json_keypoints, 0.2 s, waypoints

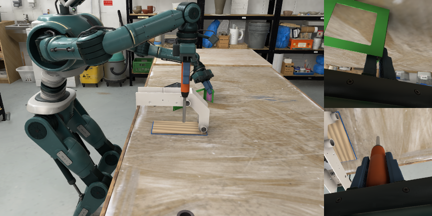R 534 -334 294, 0 0 -100, 1 -100 0, 29. L 701 192 64, 44 -52 -73, 77 64 0, 7. Base. Camera 487 -1218 560, -3 92 -39, 100 4 0
{"right": {"points": [534.9, -334.3, 413.8, 534.1, -309.9, 293.7, 534.8, -359.0, 293.8]}, "left": {"points": [648.9, 254.6, 151.8, 711.4, 200.6, 63.7, 690.9, 183.6, 63.6]}, "base": [0.0, 0.0, 0.000]}

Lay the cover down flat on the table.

{"right": {"points": [534.5, -334.2, 414.8, 534.0, -324.2, 294.8, 534.3, -344.5, 294.8]}, "left": {"points": [648.5, 254.4, 164.5, 709.0, 198.5, 76.6, 693.3, 185.4, 76.5]}}
